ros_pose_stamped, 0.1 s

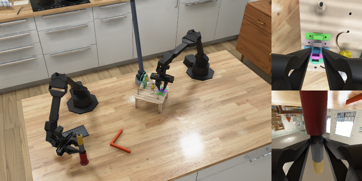R 544 -584 113, 74 67 8, -68 74 0, 28. L 263 31 121, 0 2 -100, -66 -75 -1, 23. Camera 1589 -671 1310, -73 28 -63, 37 93 -1
right_pose: {position: {x: 0.5439, y: -0.5843, z: 0.1129}, orientation: {x: -0.245, y: 0.631, z: 0.267, w: 0.686}}
right_gripper: {position: 0.0277}
left_pose: {position: {x: 0.2629, y: 0.0312, z: 0.1213}, orientation: {x: -0.935, y: 0.354, z: 0.004, w: 0.008}}
left_gripper: {position: 0.0227}

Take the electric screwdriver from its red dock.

right_pose: {position: {x: 0.5442, y: -0.5844, z: 0.1362}, orientation: {x: -0.245, y: 0.630, z: 0.267, w: 0.687}}
right_gripper: {position: 0.0227}
left_pose: {position: {x: 0.2625, y: 0.0319, z: 0.1335}, orientation: {x: -0.935, y: 0.354, z: 0.003, w: 0.007}}
left_gripper: {position: 0.0228}
